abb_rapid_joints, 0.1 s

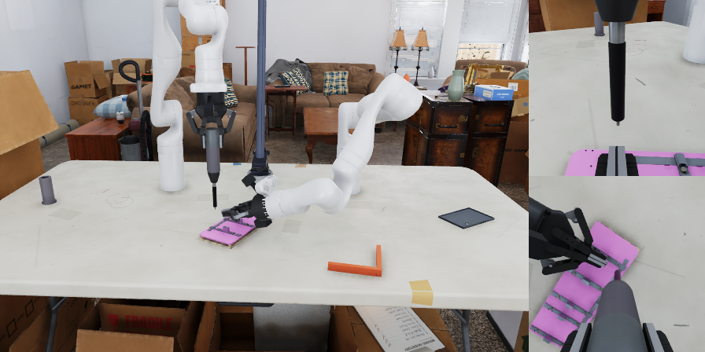R joints 34 19 5 87 -2 74 -22, 439 -106 289, -1 1 -100, 11 -99 -1, 38. L joints -6 73 -36 83 -40 56 134, 461 -61 81, -40 -85 -34, -90 43 0, 0. Camera 1581 92 585, -94 -4 -33, -5 100 0
T_ROB_R: MoveAbsJ [34.0,19.1,5.4,86.7,-2.4,74.3,-22.1], vmax, fine, tool0;
T_ROB_R: g_MoveTo 37.8;
T_ROB_L: MoveAbsJ [-6.1,73.1,-36.5,83.4,-39.8,56.2,133.7], vmax, fine, tool0;
T_ROB_L: g_MoveTo 0.0;

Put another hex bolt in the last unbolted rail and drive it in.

T_ROB_R: MoveAbsJ [33.9,19.6,5.2,90.1,-2.4,70.4,-22.1], vmax, fine, tool0;
T_ROB_R: g_MoveTo 28.4;
T_ROB_L: MoveAbsJ [-3.4,68.3,-32.5,82.6,-36.1,55.9,129.1], vmax, fine, tool0;
